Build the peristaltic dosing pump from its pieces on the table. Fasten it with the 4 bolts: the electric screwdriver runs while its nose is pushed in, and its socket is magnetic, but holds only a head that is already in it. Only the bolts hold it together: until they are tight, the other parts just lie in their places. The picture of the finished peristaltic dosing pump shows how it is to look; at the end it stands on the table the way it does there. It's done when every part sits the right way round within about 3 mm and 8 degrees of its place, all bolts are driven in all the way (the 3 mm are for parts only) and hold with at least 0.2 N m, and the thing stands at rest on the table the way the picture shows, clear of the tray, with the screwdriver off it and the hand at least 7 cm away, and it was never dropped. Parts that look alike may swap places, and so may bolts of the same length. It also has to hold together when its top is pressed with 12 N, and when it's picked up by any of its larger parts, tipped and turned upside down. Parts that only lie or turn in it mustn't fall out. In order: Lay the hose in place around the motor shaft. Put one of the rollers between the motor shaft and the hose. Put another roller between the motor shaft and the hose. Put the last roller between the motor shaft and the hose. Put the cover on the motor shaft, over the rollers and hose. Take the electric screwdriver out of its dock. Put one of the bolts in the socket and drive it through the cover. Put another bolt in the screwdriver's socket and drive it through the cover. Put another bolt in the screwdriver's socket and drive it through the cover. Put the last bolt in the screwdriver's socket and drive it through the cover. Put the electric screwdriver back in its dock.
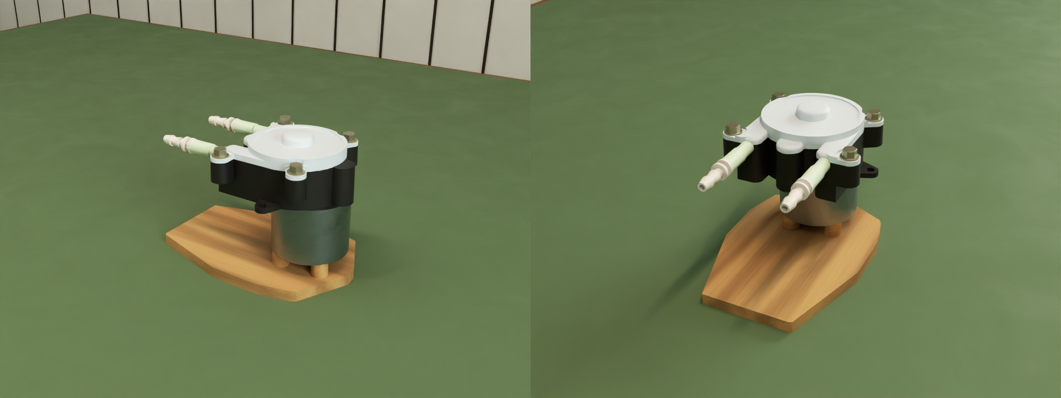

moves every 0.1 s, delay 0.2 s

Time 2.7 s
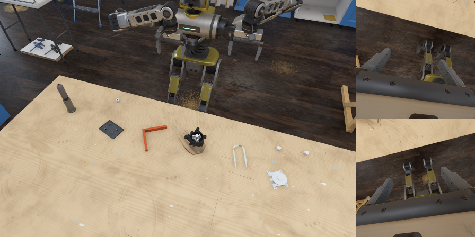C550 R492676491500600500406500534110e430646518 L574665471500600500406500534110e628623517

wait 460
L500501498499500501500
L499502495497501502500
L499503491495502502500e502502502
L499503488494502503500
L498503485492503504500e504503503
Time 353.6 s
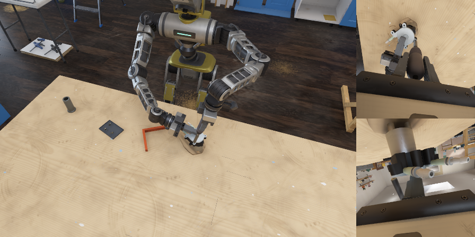C550 R524729411592524468533500595000e447707495 L526699398480598505483502401032e584659448

L494503502498500493500
L492503502497500492500
L491503502497500492500
L491504502497500491500
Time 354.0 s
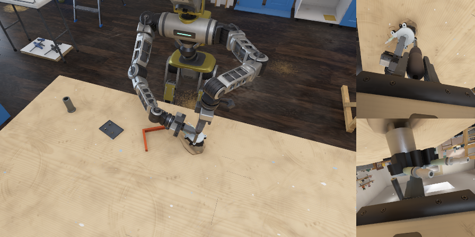C550 R524729411592524468533500595000e447707495 L523699399487599503483500401032e581657447

L491504502498500492500
L492504502498500493500
hold
hold
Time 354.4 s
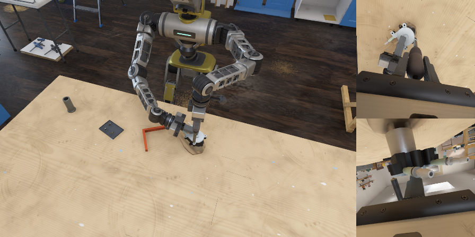C550 R524729411592524468533500595000e447707495 L520699400497600500483499401032e577656447

hold
hold
hold
L499499499
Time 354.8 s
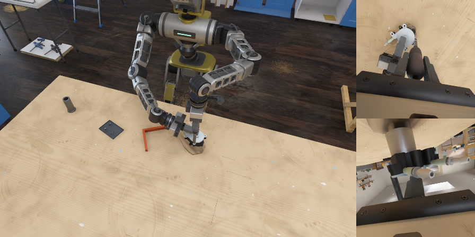C550 R524729411592524468532500595000e447707495 L520700401500600499483499401032e575656446

L499501499
L499503499
L499505499
L499506499
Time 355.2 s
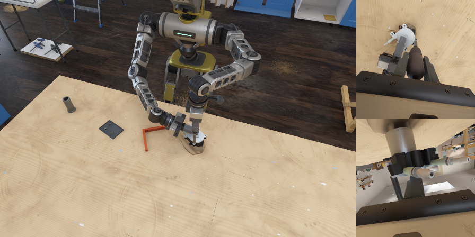C550 R524729411592524468533500595000e447707495 L519701401500600499483499401032e575656446

L499507499
L499507499
hold
hold
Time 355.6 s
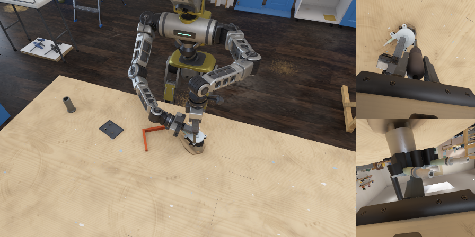C550 R524729411592524468533500595000e447707495 L519701401500600499483499401032e575656446

hold
L500506498
hold
hold
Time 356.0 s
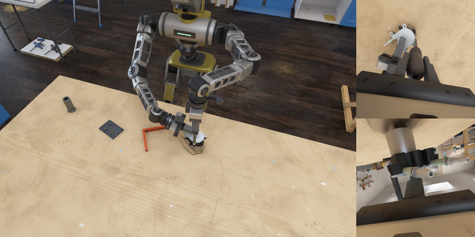C550 R524729411592524468533500595000e447707495 L519702401500600499483499401032e575656446

hold
L500506498
hold
L499506498
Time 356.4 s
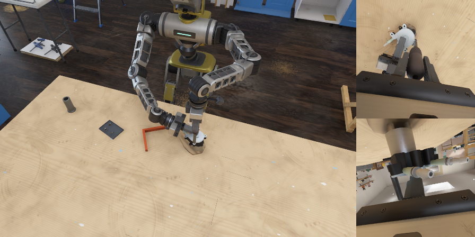C550 R524729411592524468533500595000e447707495 L520702401500600499483499401032e575656446

L499507498
hold
hold
L500506498
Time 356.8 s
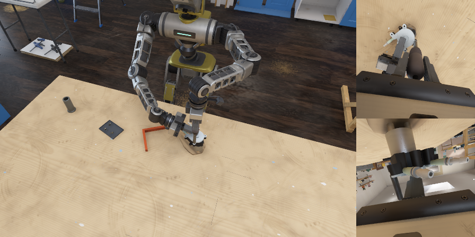C550 R524729411592524468533500595000e447707495 L519702401500600499483499401032e575657446

L500507498
hold
hold
hold
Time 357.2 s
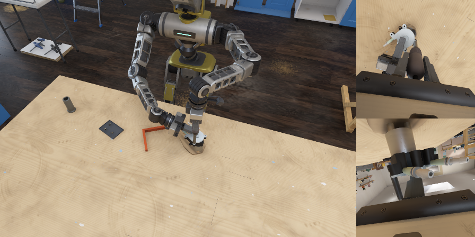C550 R524729411592524468533500595000e447707495 L520702401500600499483499401032e575657446

hold
hold
L499507498
hold
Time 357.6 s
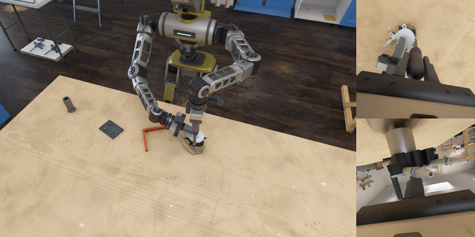C550 R524729411592524468533500595000e447707495 L520702401500600499483499401032e575657446

hold
hold
hold
L499506499
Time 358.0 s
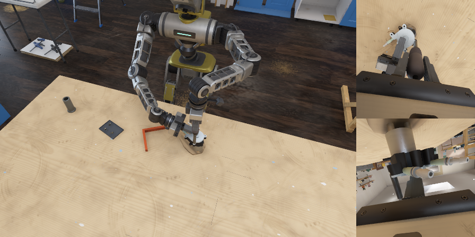C550 R524729411592524468533500595000e447707495 L519703401500600499483499401032e575657446

hold
hold
hold
hold
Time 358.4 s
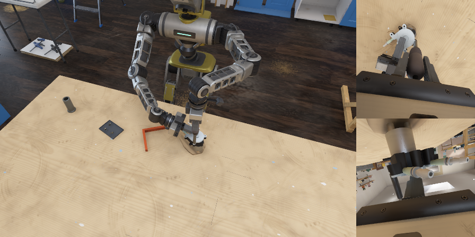C550 R524729411592524468532500595000e447707495 L519703401500600499483499401032e575657446

hold
hold
hold
hold
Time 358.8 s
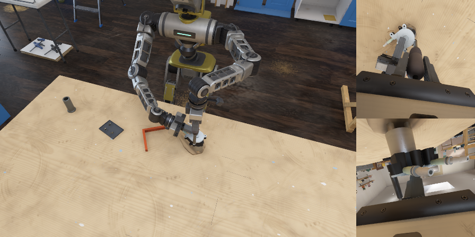C550 R524729411592524468533500595000e447707495 L519703401500600499483499401032e575657446

hold
hold
hold
hold
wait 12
